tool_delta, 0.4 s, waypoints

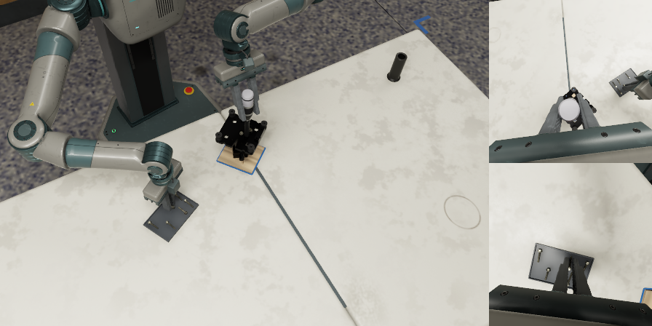R -208 1351 693, 0 100 0, 46 0 89, 10. L 27 1110 855, 18 94 -29, -86 0 -52, 33. Base. Camera 2128, 1 85 53, 100 -1 0

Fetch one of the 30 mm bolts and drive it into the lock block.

R500499500500500500490 L499500505500499500485 B500500500
